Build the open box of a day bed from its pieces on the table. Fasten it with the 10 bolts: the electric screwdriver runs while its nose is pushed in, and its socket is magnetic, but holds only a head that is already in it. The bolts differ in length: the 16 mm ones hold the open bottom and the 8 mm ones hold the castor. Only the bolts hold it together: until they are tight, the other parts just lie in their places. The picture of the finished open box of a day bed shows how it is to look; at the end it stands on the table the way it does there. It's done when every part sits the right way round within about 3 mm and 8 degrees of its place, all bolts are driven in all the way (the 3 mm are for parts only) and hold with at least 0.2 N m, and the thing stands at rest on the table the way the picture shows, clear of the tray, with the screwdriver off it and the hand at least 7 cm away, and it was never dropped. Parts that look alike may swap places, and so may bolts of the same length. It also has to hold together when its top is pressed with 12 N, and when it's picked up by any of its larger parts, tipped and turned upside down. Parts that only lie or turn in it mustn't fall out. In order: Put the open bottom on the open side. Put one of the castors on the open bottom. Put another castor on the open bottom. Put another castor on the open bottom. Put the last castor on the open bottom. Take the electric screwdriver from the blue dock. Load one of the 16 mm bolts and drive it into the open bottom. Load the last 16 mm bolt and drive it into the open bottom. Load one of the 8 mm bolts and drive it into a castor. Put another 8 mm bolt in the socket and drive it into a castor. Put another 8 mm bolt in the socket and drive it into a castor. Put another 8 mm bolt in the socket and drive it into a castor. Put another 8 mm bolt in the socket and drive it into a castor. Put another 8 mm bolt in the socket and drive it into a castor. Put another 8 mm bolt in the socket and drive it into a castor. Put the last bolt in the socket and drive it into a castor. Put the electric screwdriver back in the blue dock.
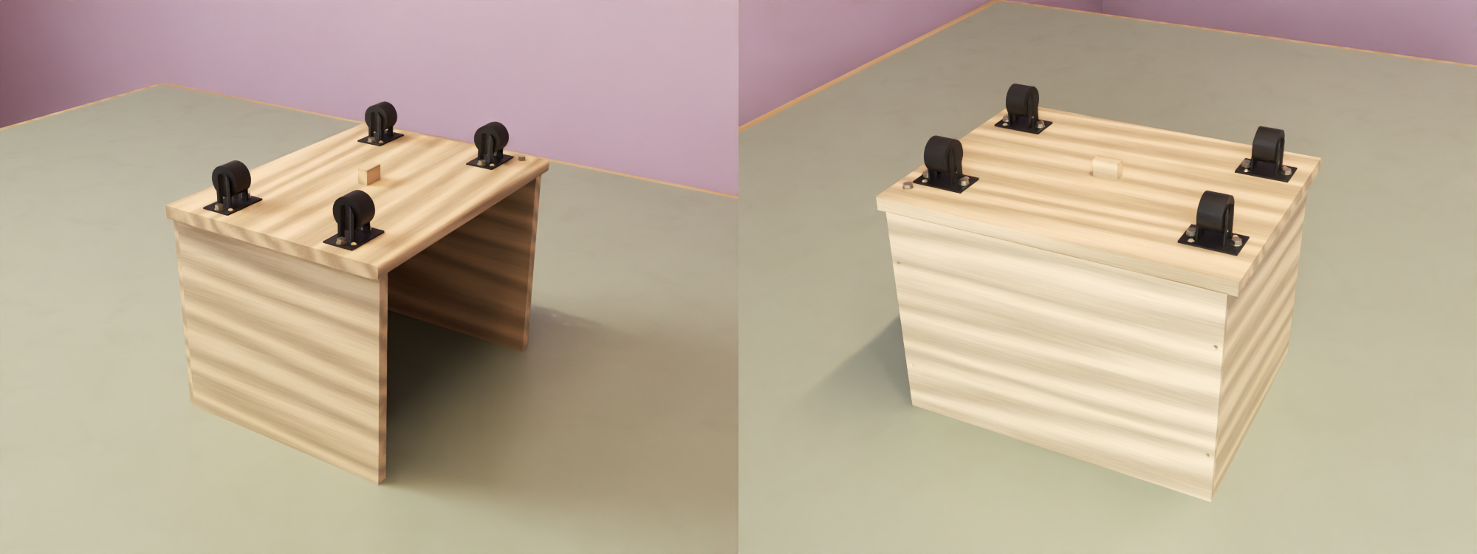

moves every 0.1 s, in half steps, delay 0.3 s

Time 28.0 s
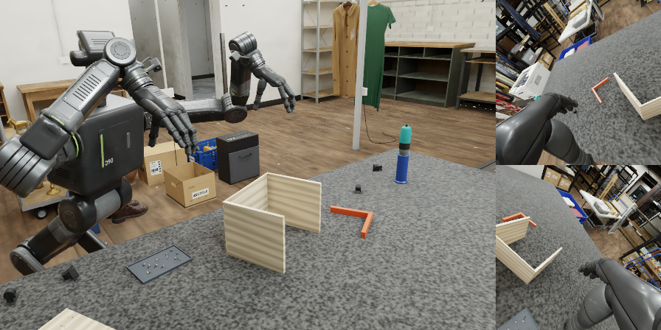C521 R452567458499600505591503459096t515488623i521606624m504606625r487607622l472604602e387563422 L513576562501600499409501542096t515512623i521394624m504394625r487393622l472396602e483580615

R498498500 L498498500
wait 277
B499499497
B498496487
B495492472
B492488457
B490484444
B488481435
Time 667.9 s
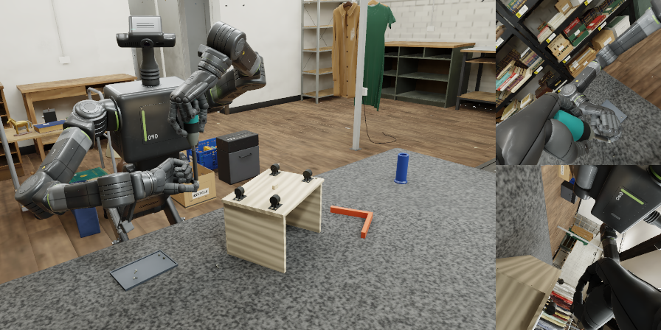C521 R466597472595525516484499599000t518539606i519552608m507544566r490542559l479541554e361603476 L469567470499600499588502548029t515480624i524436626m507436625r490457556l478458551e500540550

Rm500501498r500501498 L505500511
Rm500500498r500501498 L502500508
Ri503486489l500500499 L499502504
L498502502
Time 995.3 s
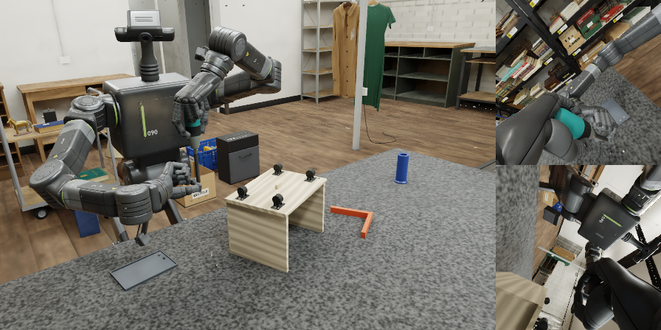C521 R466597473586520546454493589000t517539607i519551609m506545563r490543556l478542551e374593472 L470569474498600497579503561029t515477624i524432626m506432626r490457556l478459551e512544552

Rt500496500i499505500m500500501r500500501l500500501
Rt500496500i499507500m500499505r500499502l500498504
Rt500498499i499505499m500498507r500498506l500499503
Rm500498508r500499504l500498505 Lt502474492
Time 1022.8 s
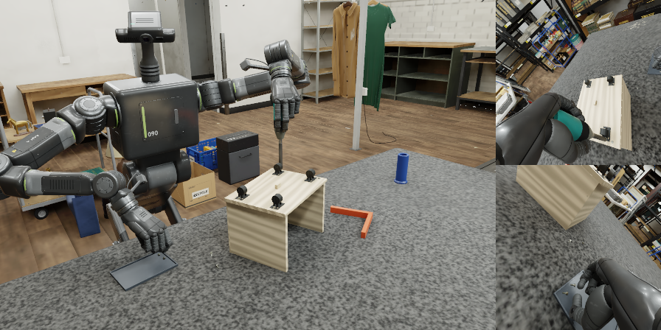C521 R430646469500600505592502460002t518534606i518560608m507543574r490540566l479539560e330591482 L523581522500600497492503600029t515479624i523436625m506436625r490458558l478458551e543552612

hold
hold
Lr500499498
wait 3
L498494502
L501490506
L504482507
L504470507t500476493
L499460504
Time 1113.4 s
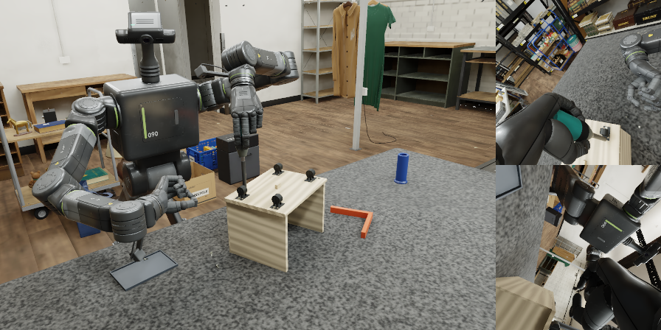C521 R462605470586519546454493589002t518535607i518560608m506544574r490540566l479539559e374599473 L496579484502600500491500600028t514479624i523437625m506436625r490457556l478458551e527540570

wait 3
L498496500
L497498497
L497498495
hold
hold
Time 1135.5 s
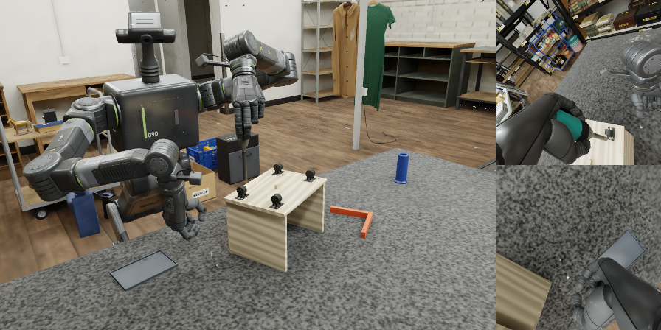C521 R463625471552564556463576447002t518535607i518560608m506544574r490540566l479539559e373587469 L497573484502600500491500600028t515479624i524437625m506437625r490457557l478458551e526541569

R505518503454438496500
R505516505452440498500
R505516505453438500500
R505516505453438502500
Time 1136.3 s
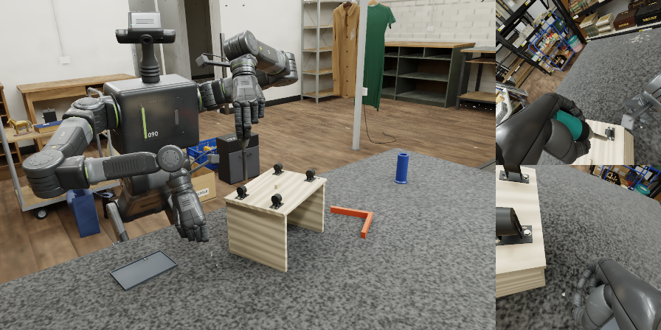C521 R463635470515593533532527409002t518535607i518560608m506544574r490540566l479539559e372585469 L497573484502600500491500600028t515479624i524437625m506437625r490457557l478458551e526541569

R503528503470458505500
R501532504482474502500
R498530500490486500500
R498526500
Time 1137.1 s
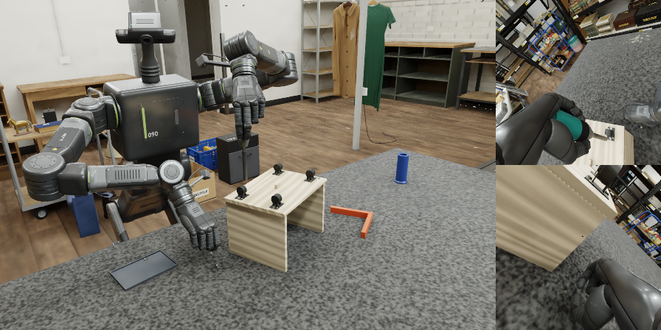C521 R464645468501600504571502430002t518535607i518560608m506544574r490540566l479539559e371587469 L497573484502600500491500600028t515479624i524437625m506437625r490457557l478458551e526541569

hold
hold
hold
hold
hold
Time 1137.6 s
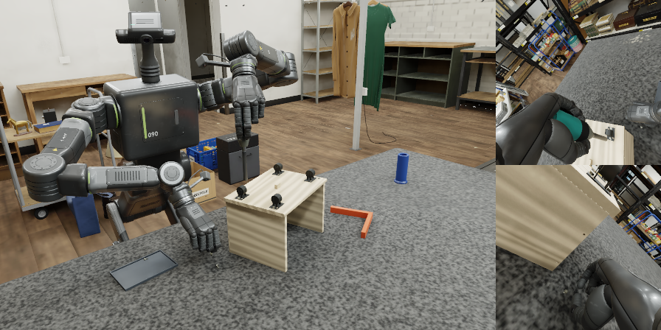C521 R464646468501600504571502430002t518535607i518560608m506544574r490540566l479539559e370588470 L497573484502600500491500600028t515480624i524437625m506437625r490457557l478458551e526541569

hold
Lm500511495
hold
hold
hold
hold
hold
hold
Li498513495
hold
hold
hold
hold
hold
hold
hold
Lt501475494
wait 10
R500498502500502500500t500501500i500498500
R506500507500506500500t500502499i500497499r500500499
R513502513500510500500t500504498i500495498m500500497r500500497l500500498
R519502520500514500500t500505497i501495497
R521502522500516500500t500503498i500497498m500500497r500500497l501500497
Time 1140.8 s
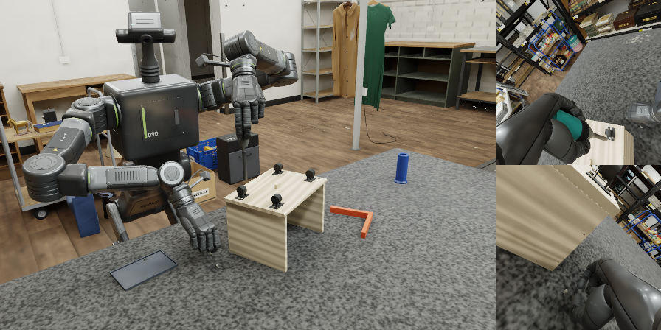C521 R464646468501600505571502430002t518535607i518559608m506544574r490540566l479539559e371588470 L497573484502600500491500600028t515480624i524437625m506437625r490457557l478458551e526541569

R517506519500512500500t500503499i500497499m500500497r500500497
R511510514500508500500t500502499m500500497r500500497l501501498
R504512507t500503499i500497499m500500497r500500497l500500498
R501514504t500503499m500500497r500500497l500500498
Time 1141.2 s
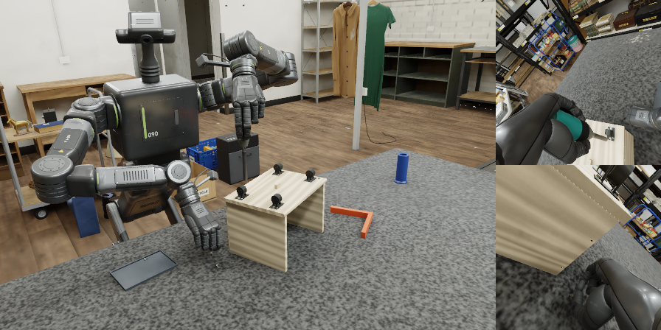C521 R467646471502600505565503424000t518540604i519554606m507544571r490540563l479539557e376590470 L497573484502600500491500600028t515480624i524437625m506437625r490457557l478458551e526541569

R498514500i501497499m500500497l500500498
R500512502t501504499m500500497r500501497l500501498
R500506502m500500497l500501498
Ri500497499m500501498
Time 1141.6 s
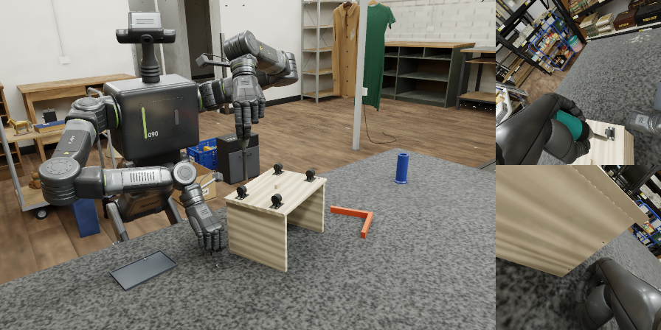C521 R468649473502600505562503422000t518541604i519553606m507544567r490540560l479540554e378591471 L497573484502600500491500600028t515480624i524437625m506437625r490457557l478458551e526541569

Ri500496499r499501499l500501499 Lt502475493
Rl500501499
Rt500504498r499501499
Rt501505498i501496498r500502499
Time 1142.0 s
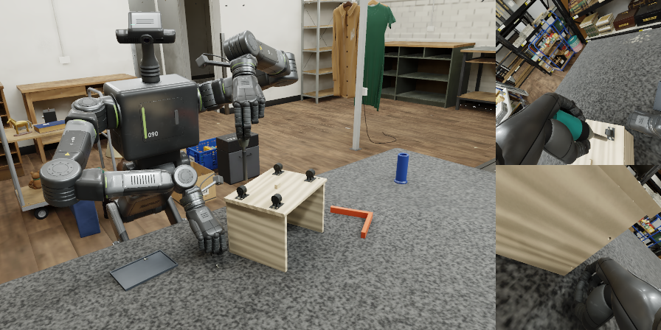C521 R468651473502600505562503422000t518541605i520553606m507544563r491541557l479541552e379592471 L497573484502600500491500600028t515480624i524437625m506437625r490457557l478458551e526541569

R498498500
R496498499
R493498497
R493496497
R493496495
R495496495
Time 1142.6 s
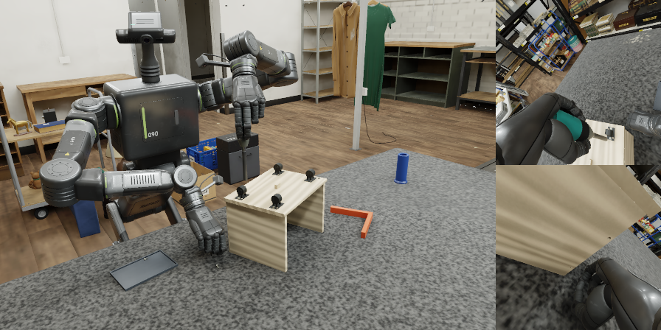C521 R468651473502600505562503422000t518541605i520552607m507545563r490543556l478542551e378592471 L497573484502600500491500600028t515480624i524437625m506437625r490457557l478458551e526541569

R495496497498502500500
R496498499
R494498499
R493498497
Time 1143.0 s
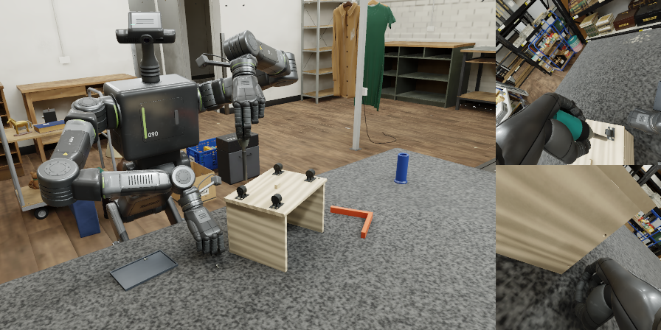C521 R467651472502600505562503422000t518541605i520552607m507545563r490543556l478542551e377592471 L497573484502600500491500600028t515480624i524437625m506437625r490457557l478458551e526541569

R493498497
hold
Lt501475493
hold
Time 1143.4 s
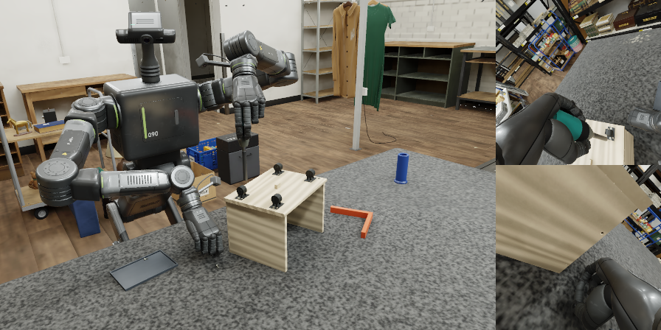C521 R466651471501600504561502421000t518541605i520552607m507545563r490543556l478542551e376592471 L497573484502600500491500600028t515480624i524437625m506437625r490457557l478458551e526541569

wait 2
R498494502t501510494i501491495m500500501r500499501l500500501
R498488500t503517488i503485489
R495482497t502516489i502485490m500500502r500499502
R488480492t501509494i501492495m500499505r500499504l501498503
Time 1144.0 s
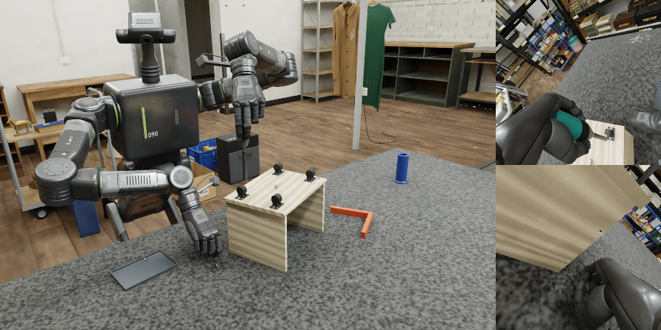C521 R466651471501600504561502421000t518541605i520552607m507545563r490543556l478542551e376592471 L497573484502600500491500600028t515480624i524437625m506437625r490457557l478458551e526541569

R483482489t500498499i499503500m500500506l501497504
R481486488t500493501i499508501m500500506r500498507l500499504
R486490491l500499502
R490494494r500499505l500500502
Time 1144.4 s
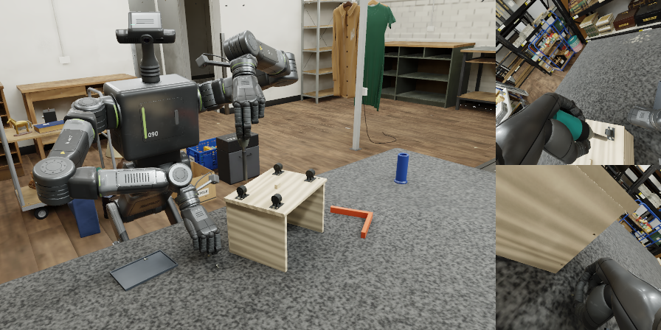C521 R465648470502600504561502421000t517542605i520551607m507544565r490542558l478541553e375590470 L497573484502600500491500600028t515480624i524437625m506437625r490457557l478458551e526541569

Rm499500502r500500502
Rm500499503l500500502
Rm500500502
Rm500500501l500500502
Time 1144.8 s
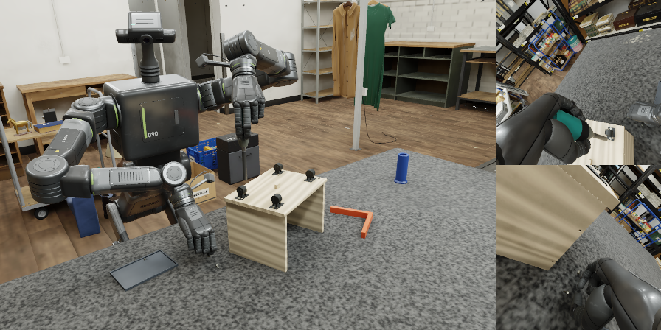C521 R462647468501600504561502421001t517535606i519559607m507544571r490540565l478539557e372589470 L497573484502600500491500600028t515480624i524437625m506437625r490457557l478458551e526541569

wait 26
Li497513495
hold
Li497513496m500511496
hold
hold
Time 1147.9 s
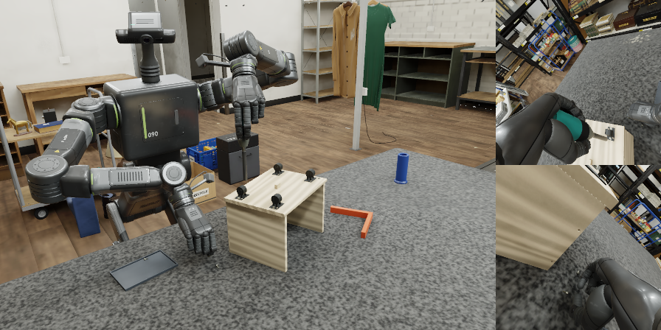C521 R462647468501600504561502421002t517535606i519559608m506544574r490540566l478539560e372589470 L497573484502600500491500600028t515480624i524437625m506437625r490457557l478458551e526541569

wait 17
Lt500475493
hold
hold
Lt501475493
R503502505500496500500 Li499512496
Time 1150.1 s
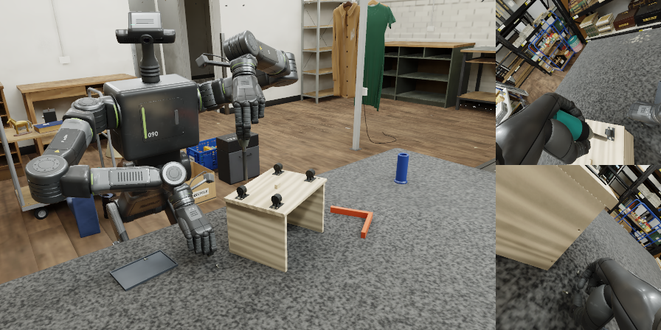C521 R462647468501600504561502421002t517535606i519559608m506544574r490540566l478539560e372589470 L497573484502600500491500600028t515480624i523437625m507437625r490457557l478458551e526541569

R509508510500492500500
R511512514500488500500
R513512513500488500500
R511514512500490500500
R509516510
R503514505
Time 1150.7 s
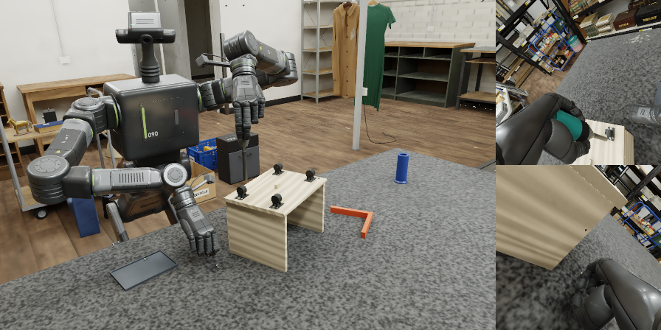C521 R463648469501600504565503424002t517535606i519559608m506544574r490540566l478539560e372590470 L497573484502600500491500600028t515480624i523437625m507437625r490457557l478458551e526541569

R501512504
Lm499511495
R498502502
hold
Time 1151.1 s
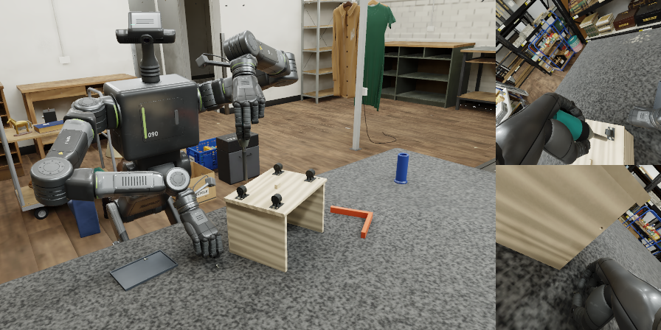C521 R465651470501600504568503427002t517535606i519559608m506544574r490540566l478539560e374591471 L497573484502600500491500600028t515480624i523437625m507437625r490457557l478458551e526541569

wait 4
R500498500
R500500500
Ri500499500
Rt500504500i500496500
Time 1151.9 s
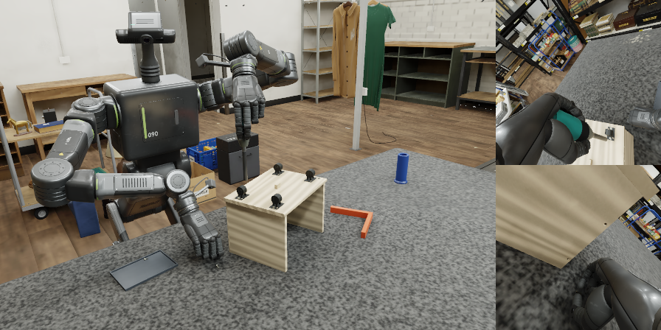C521 R465653470501600504568503427002t517535606i519559608m506544574r490540566l478539560e374592471 L497573484502600500491500600028t515480624i523437625m506437625r490457557l478458551e526541569

hold
Ri500496501
R498500502t500502500i500496501
Ri500496500
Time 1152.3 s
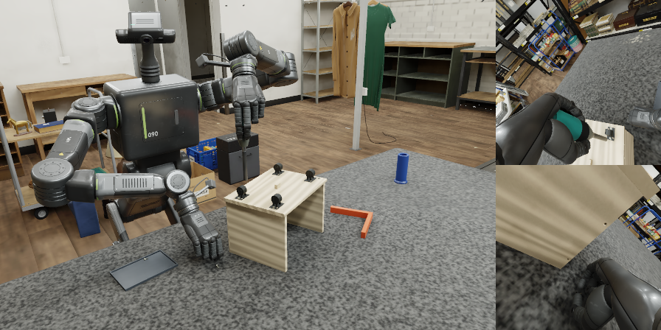C521 R465653470501600504568502427000t517537606i519557607m506544574r490540566l478539560e374592471 L497573484502600500491500600028t515480624i523437625m506437625r490457557l478458551e526541569

Rt500503500i501496500
Rt500504500
R498500502t500500499i500499499
Rt500501498i500497498m500500498r500501498l501500498
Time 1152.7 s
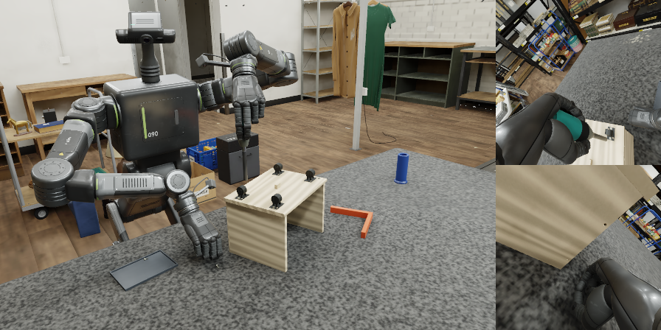C521 R465653470501600504568502427000t518539607i519553608m506544574r490540566l478539560e374592471 L497573484502600500491500600028t515480624i523437625m506437625r490457557l478458551e526541569

Rm500500497r500500497
R498500502500498500500t501503499m500500497r500500497l501500497
Rm500500497r500500497
Rm500500497r500500497l500500498
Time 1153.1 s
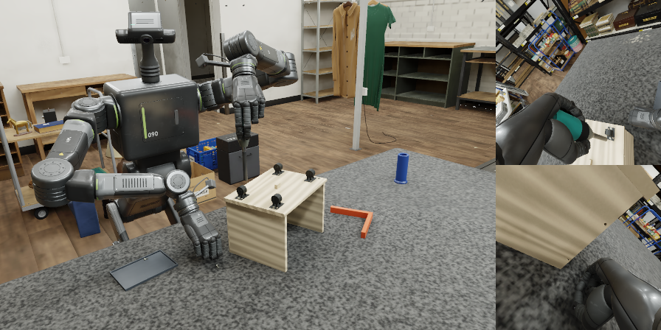C521 R465653470501600504568502427000t517540606i519553608m506544573r490540565l479539559e374592471 L497573484502600500491500600028t515480624i523437625m506437625r490457557l478458551e526541569

Rm500500497l500500498
Rm500500497r500501498l500501498
hold
Rl500501499
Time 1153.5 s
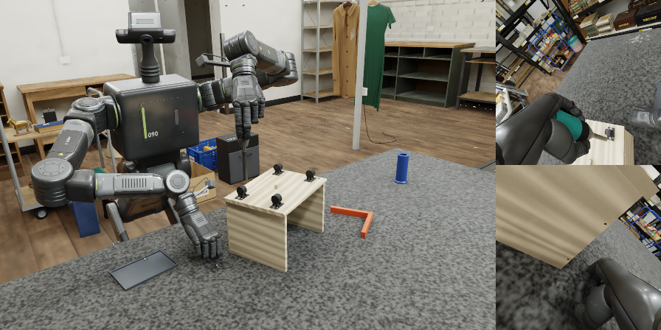C521 R465653470501600504569502427000t518540606i519553608m506544569r490540561l479539556e374592471 L497573484502600500491500600028t515480624i523437625m506437625r490457557l478458551e526541569

Rr499501499
Rt500502499
hold
R498496502
R498492502
R500482502
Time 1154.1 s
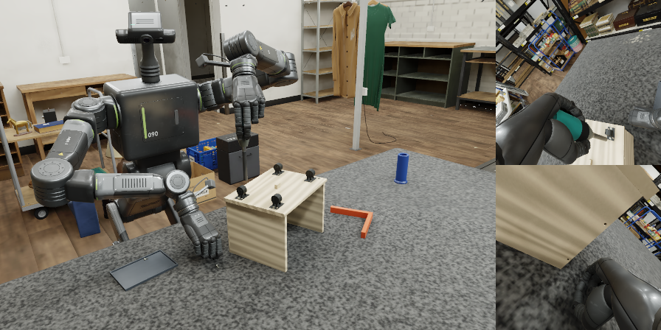C521 R465653470501600504569502427000t518540606i519553608m506544566r490541559l478541554e374592471 L497573484502600500491500600028t515480624i523437625m506437625r490457557l478458551e526541569

R500474502
R500478502
Ri501497498
hold
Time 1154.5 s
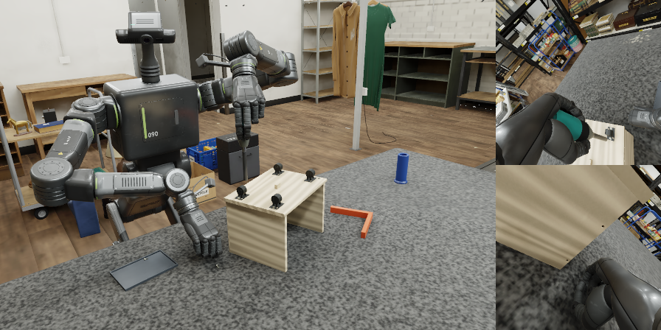C521 R465651470501600504569502427000t518540606i519553608m506544566r490542559l478541554e373591471 L497573484502600500491500600028t515480624i523437625m506437625r490457557l478458551e526541569

hold
hold
hold
hold
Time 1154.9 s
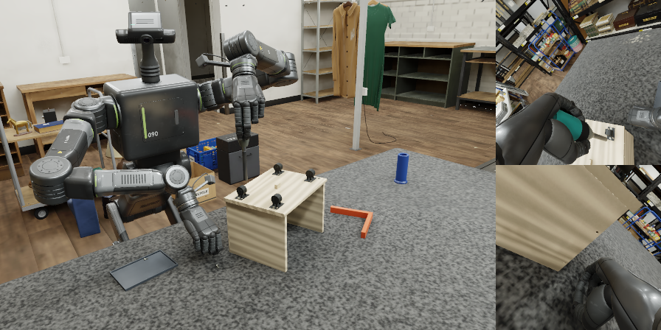C521 R465649470501600505569503427000t518540606i519553608m506544566r490542559l478541554e373590470 L497573484502600500491500600028t515480624i523437625m506437625r490457557l478458551e526541569

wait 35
R498492502502502500500i500496498 L497492503500502500500
R498480502506506501500 L488482501500512500500
R500466500513516503500 L475472499500526500500
R499458496526532504500 L456464494500546500500
R499456496538546506500 L451466493500550500500
R499460496547554508500 L464476494498534500500
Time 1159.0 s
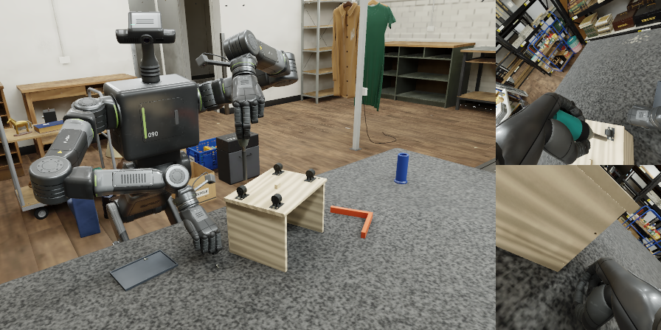C521 R465648470501600506568504426000t518540606i519552608m506544566r490542559l478541554e373590470 L497572484502600500494500600028t515480624i523437625m506437625r490457557l478458551e526541569

R497462497549558509500 L485490499498514500500
R498464498550560511500
R496464501548562512500 L501496504
R496464501546562514500
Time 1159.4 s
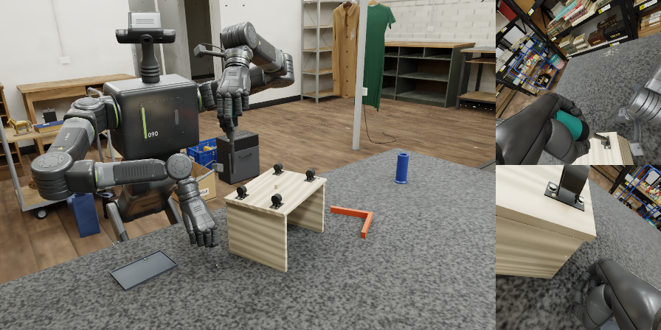C521 R465641471502596528546524414000t518540606i519552608m506544566r490542559l478541554e377587470 L490567481502600499521501598028t515480624i523437625m506437625r490457557l478458551e523541564

R494466501544560515500
R494466499544560515500
R492468502545562517500
R494466501545562518500
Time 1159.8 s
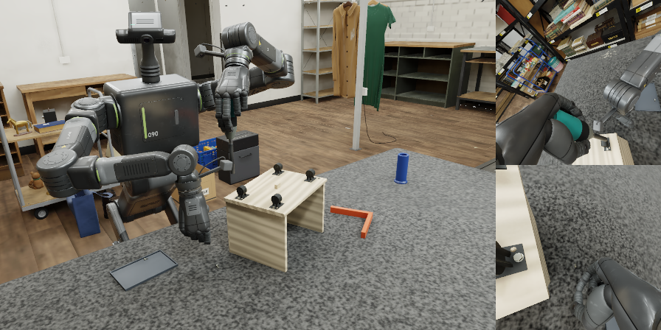C521 R465634472513583554507554416000t518540606i519552608m506544566r490542559l478541554e381585470 L490567481501600499522501597028t515480624i523437625m506437625r490457557l478458551e523542565

R492464502546564520500
R492464502546562520500e510492500
R493464504546562522500e505484497
R493464506548560524500
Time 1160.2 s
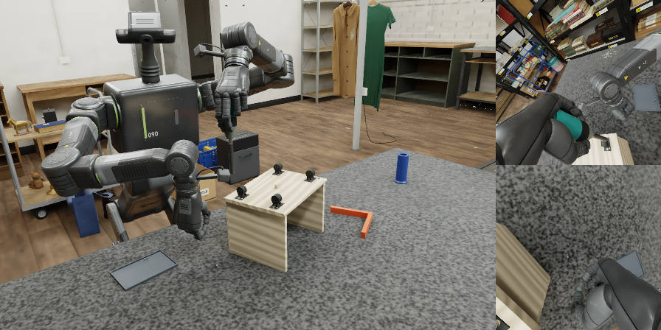C521 R465626473530567568470574440000t518540606i519552608m506544566r490542559l478541554e384585470 L490567481501600499522501597028t515480624i523437625m506437625r490457557l478458551e523542565

R494464508551558525500e500484498 Li498513495
R494464508550554523500 Lt502475493
R495460503551554525500
R493462506551552525500 Li498512496
